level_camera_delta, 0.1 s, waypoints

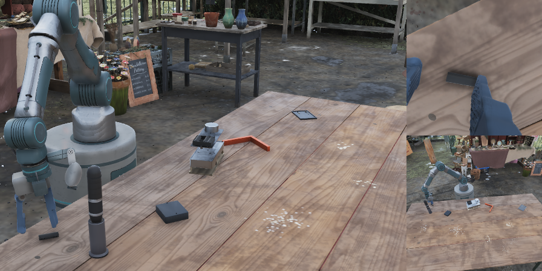R -388 659 1144, 13 99 4, 93 -14 33, 62. Base. Camera 703, 0 34 94, 100 -1 0

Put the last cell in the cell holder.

R517502501497496498500 B500499500
